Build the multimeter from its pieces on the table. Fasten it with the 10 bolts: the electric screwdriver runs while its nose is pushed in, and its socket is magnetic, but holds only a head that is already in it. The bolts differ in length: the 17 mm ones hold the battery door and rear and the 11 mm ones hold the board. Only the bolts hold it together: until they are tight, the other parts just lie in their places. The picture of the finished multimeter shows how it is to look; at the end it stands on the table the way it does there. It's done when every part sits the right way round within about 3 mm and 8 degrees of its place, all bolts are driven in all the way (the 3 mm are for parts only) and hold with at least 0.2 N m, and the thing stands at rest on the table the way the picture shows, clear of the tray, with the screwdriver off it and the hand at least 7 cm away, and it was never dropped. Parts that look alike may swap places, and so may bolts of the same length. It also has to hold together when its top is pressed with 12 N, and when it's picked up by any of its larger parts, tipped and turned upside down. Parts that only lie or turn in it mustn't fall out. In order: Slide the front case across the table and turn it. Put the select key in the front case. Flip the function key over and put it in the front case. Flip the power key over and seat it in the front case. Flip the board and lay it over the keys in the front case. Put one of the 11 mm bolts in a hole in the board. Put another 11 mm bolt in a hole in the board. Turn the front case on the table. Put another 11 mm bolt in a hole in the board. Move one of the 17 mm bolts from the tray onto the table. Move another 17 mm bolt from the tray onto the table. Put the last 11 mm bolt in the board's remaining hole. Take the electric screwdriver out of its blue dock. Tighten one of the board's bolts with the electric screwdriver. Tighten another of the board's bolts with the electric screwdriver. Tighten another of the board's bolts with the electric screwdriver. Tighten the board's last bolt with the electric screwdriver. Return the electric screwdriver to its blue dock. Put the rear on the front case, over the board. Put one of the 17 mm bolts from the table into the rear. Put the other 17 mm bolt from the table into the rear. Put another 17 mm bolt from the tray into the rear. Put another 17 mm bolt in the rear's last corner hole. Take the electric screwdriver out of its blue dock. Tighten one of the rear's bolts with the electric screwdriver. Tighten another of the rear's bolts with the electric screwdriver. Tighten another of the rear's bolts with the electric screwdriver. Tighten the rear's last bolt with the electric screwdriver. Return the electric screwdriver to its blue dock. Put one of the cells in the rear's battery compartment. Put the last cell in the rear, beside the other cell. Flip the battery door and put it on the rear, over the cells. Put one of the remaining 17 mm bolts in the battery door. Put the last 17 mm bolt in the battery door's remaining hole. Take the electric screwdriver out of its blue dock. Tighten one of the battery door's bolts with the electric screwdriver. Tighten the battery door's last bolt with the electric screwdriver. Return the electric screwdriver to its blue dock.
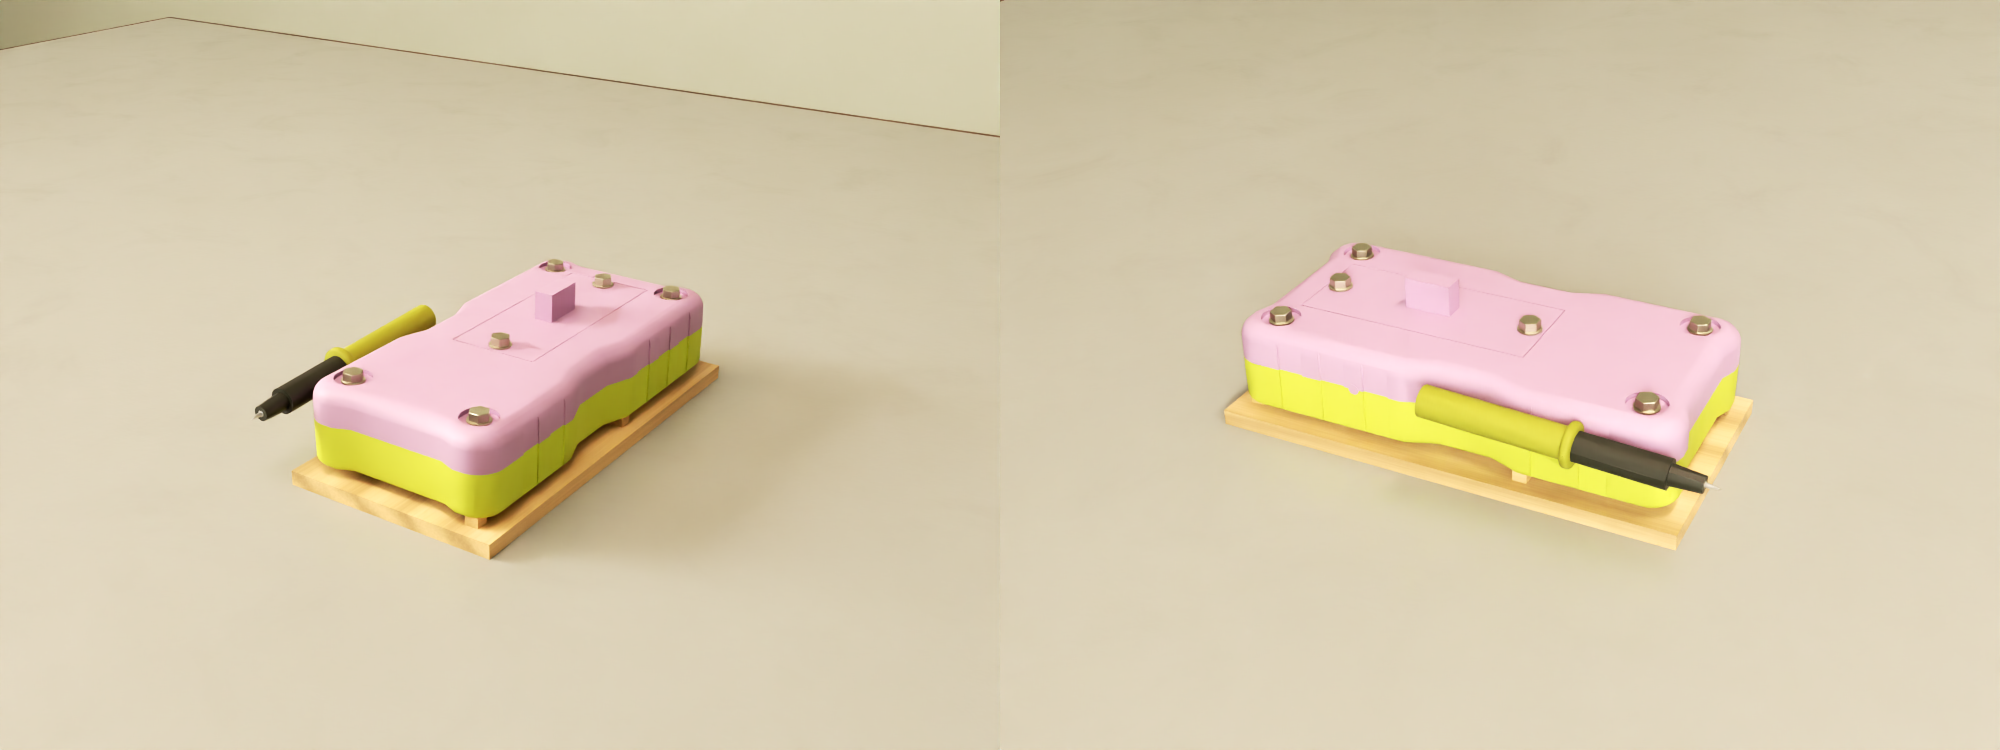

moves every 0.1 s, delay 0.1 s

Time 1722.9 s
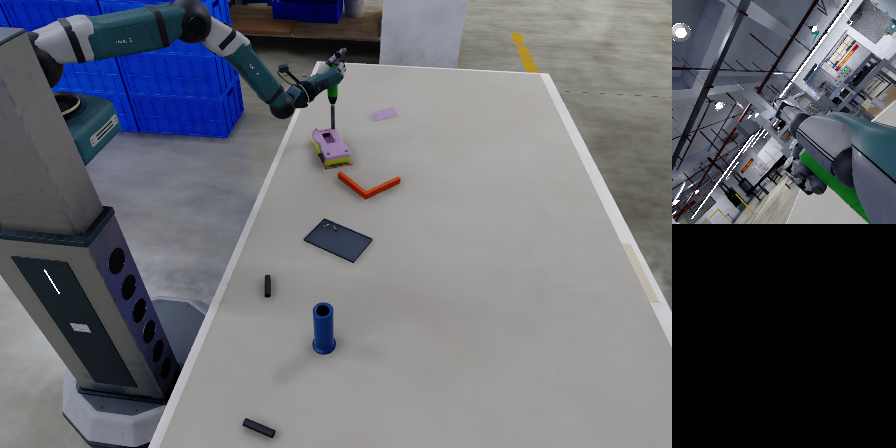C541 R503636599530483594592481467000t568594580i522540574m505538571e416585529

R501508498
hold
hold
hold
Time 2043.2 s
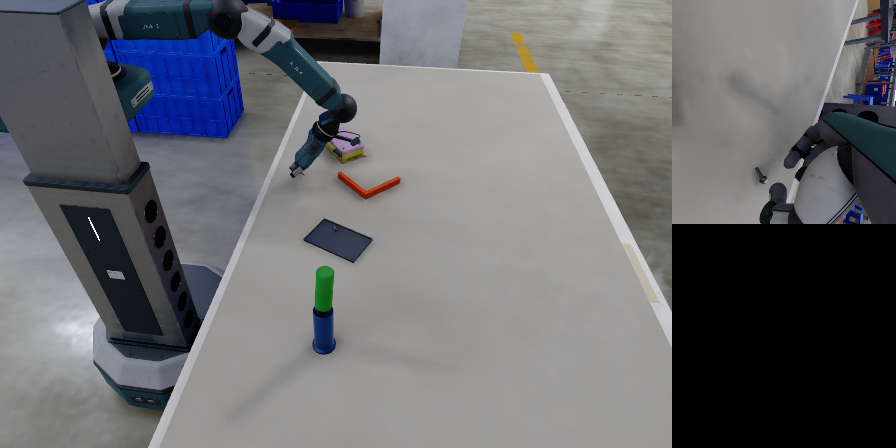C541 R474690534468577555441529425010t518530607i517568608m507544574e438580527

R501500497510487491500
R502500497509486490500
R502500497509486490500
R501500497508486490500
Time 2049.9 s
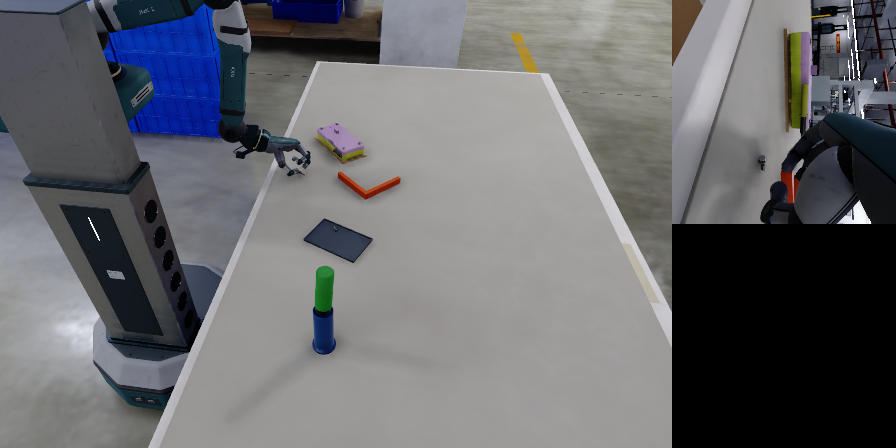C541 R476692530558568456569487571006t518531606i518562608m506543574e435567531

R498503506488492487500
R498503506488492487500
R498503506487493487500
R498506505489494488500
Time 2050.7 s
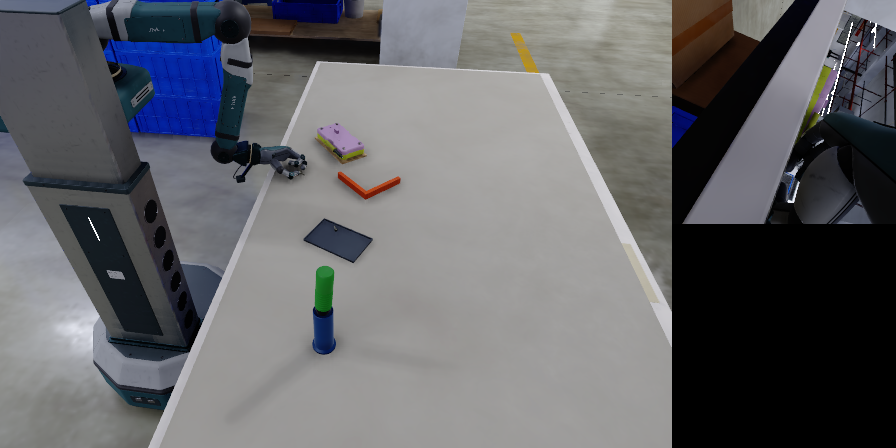C541 R476695534581535452553492584006t518531606i518562608m506543574e437588536

hold
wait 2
R500502500
R500503500
R500503500
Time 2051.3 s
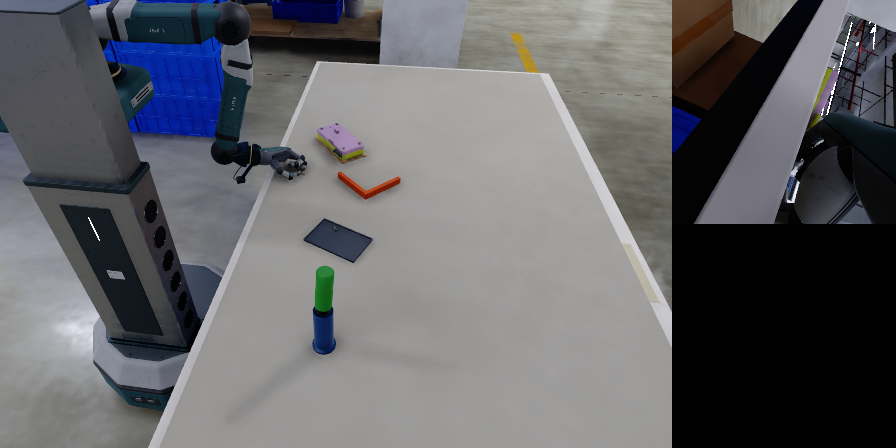C541 R476696534581535453553492584006t517532606i518562608m506543574e437589536

hold
Rt501500501
hold
Rt502500502
hold
Rt502504501i501495500
hold
Rt501504500i500495500
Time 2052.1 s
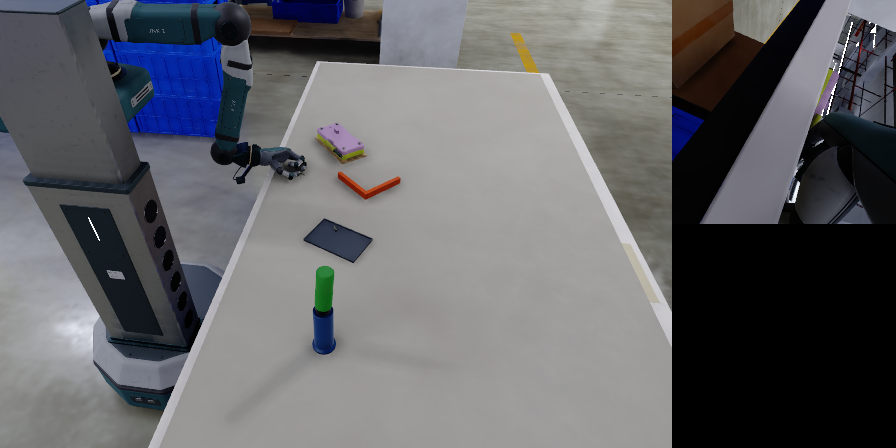C541 R476696534581535453553492584005t516533606i518561608m506543574e437589536

Ri500495500
Ri500495500
Rt502498499i500499499
Rt502500499i501498498m500500499
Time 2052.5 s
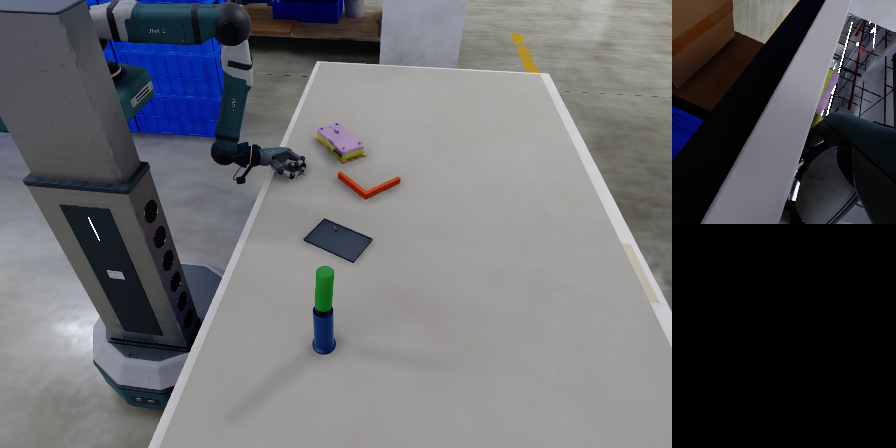C541 R476696534581535453553492584000t516536607i518556609m507543574e437589536

Rt502502498i501497497m500500497
hold
Rt501503499i500496499m500500497
Rm500500497
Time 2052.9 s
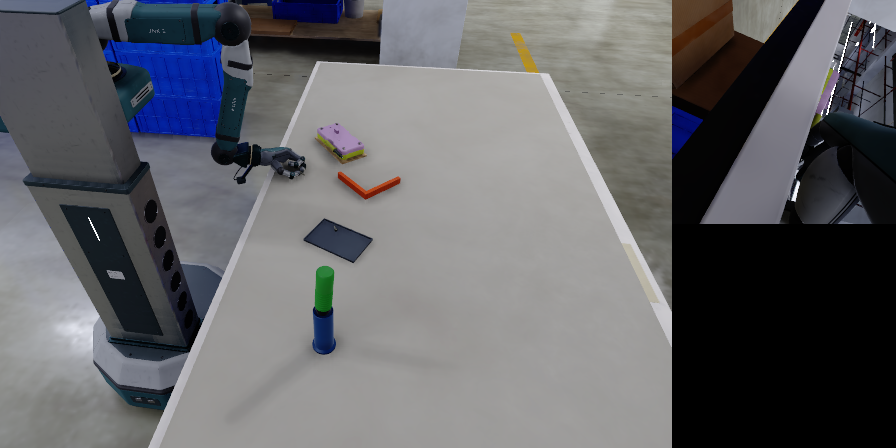C541 R476696534581535453553491584000t517535605i519555607m507543571e437589536

Rm500500497
Rt501503499i500496499m500500497
Rm500500497
Ri501497499m500500497
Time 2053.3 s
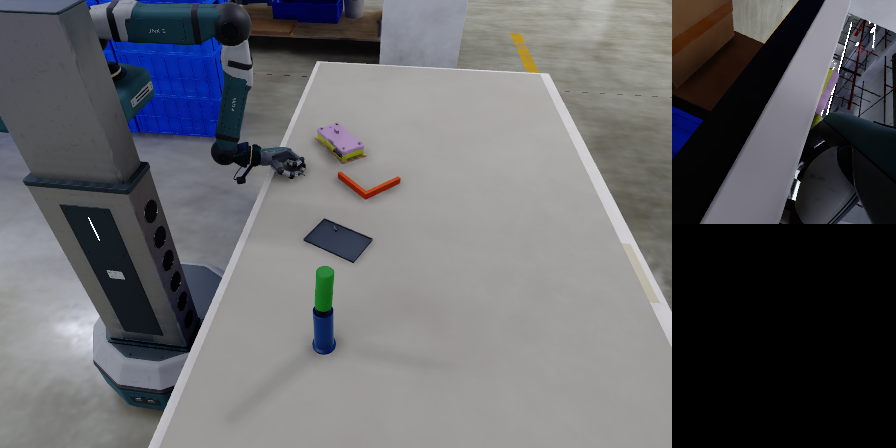C541 R476696534581535453553491584000t517536605i519554607m507544568e437589536

Rt501502500i501497499m500501498
Rm500501498
Ri500496498
Rt500502499
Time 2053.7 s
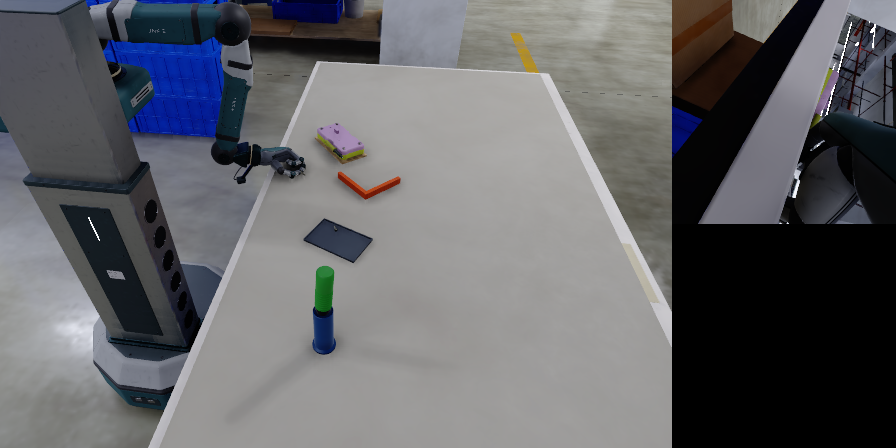C541 R476696534581535453553491584000t518538605i519553608m507544565e437589536

hold
R499497500
R499488500t501501500i501497499
R500482500502501502500m500500501
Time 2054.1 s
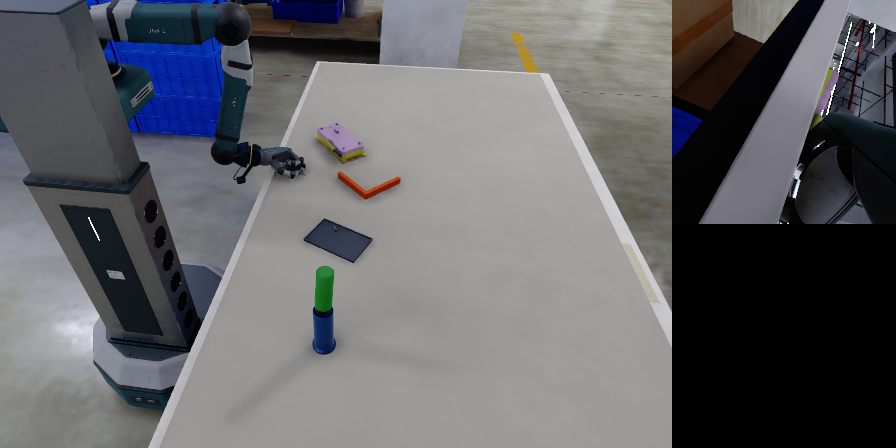C541 R476696534581535453553492584000t517538605i519553607m507545564e437589536

R501484500508503506500m500500502
R501490499513505509500t500502499i500498499
R501494499515506510500m500500502
R500496499515506510500
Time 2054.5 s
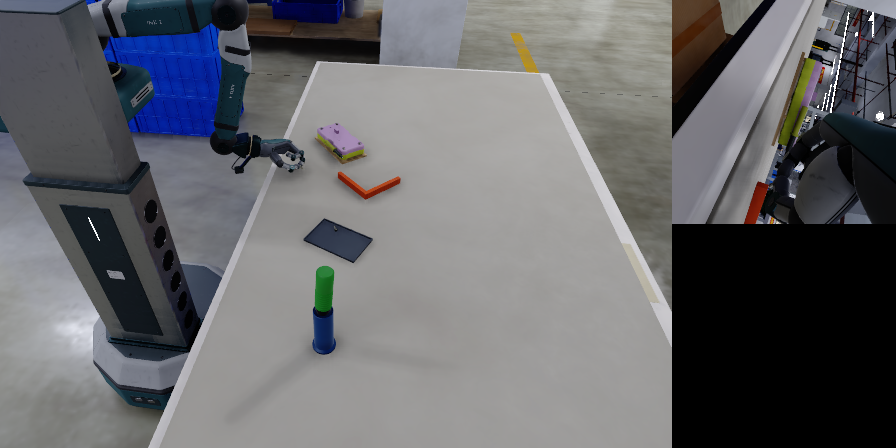C541 R476690534576546454557487581000t518538606i520552608m507545565e437579536

R500496500515507510500
R500497499514507511500
R501497499514508511500m500499501
R501496499514509510500
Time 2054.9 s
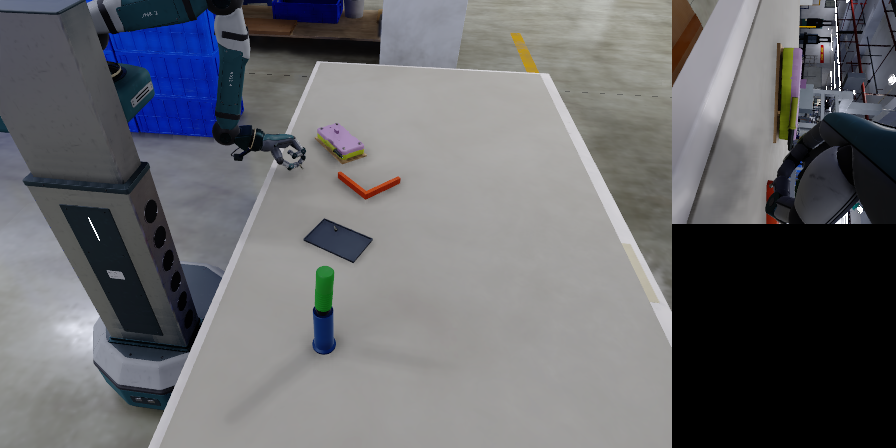C541 R475689534564565459567480572000t518538606i519552608m507544567e436570534

R501496499514509510500
R501497499514509510500
R501497499513510510500
R501497499513510510500
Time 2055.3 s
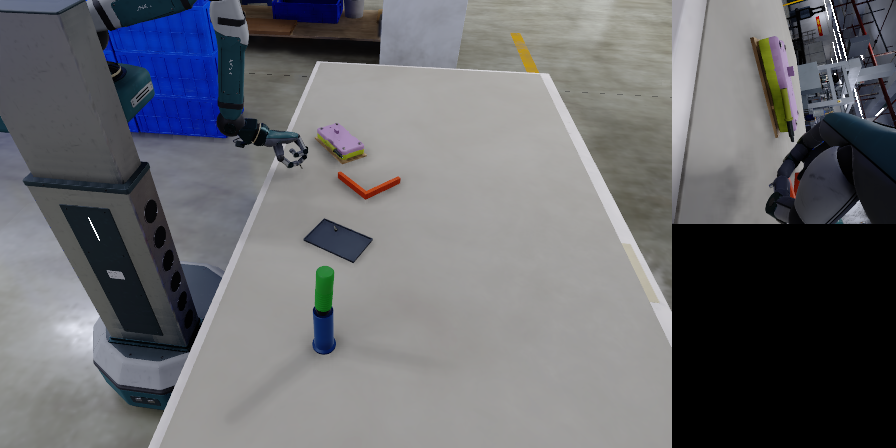C541 R475689534550579466577477560000t518538606i519552608m507543567e434562532

R501497499513511510500
R501498499513511509500
R501498499512512509500
R502497499512512509500
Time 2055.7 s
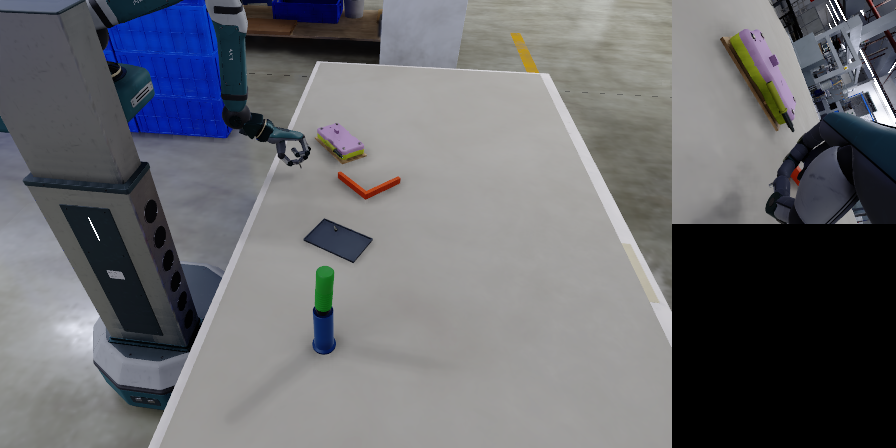C541 R475688534532592477589479541000t518538606i519552608m507543567e431556531

R501497499512512510500
R501498499511513509500
R501499498511513509500i500499500
R501498498510512508500
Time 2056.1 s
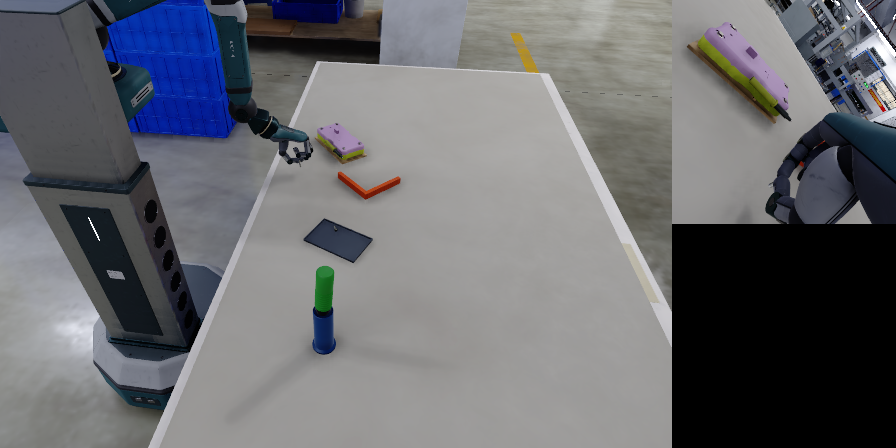C541 R474688534517598490597486521000t518538606i519552608m507543567e429552529

R500498499508510507500
R500499499506507505500t500502499i500498499
hold
hold
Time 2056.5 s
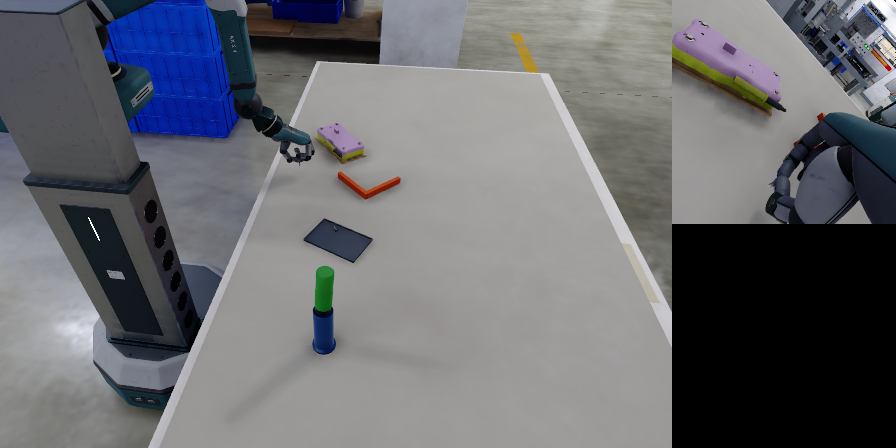C541 R474687534506600500600494505000t518538606i519552608m507543567e428549528

R500500500500500500500
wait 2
R500495500m500500501
R500481501i500499500
R504469505500499500500t500501500m500500502
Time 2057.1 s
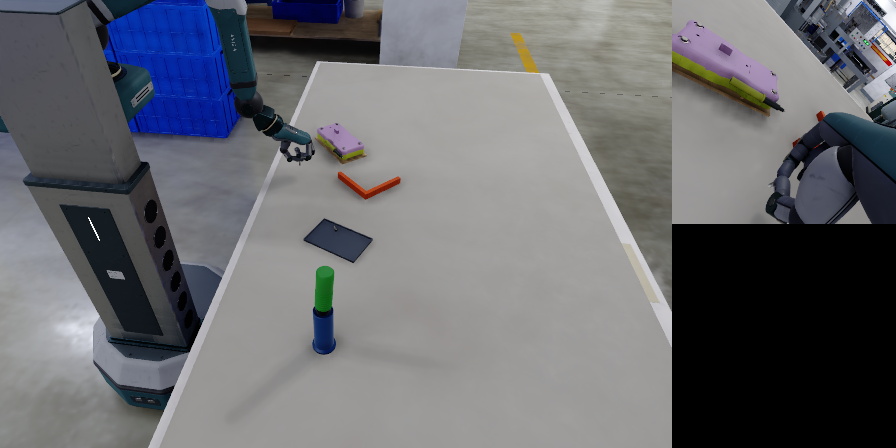C541 R474687534506600501600494504000t518538606i519552608m507543568e428549528

R515469516500496501500
R526478528500494502500m500500502
R535489537500493503500
R538497540500493503500
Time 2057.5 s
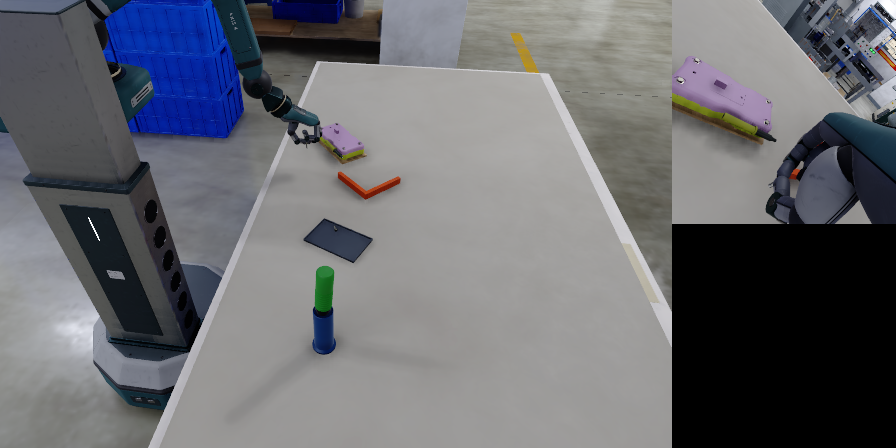C541 R482675542504600501599496510000t517538606i519552608m507543570e423540531

R538500541500493502500m499500501
R538500541500493502500
R537500541500494502500m500500501
R534502538500495501500
